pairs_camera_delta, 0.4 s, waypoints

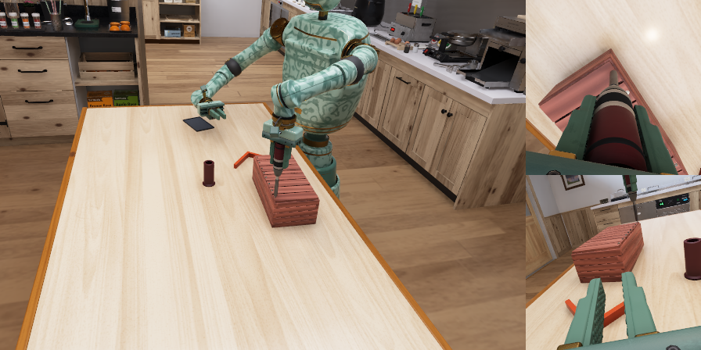R -178 -248 1706, 53 47 -71, -85 21 -49, 18. L 50 -40 1217, -7 86 51, -84 -33 44, 33. Base. Camera 1575, 7 -86 -51

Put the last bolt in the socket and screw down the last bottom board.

R: position x=+0 y=+0 z=+0 | L: position x=-1 y=+6 z=+4 rotation rx=-0.1 ry=+0.0 rz=+0.0 grip=-33 | base forward=+0 left=+0 turn_left=+0.0
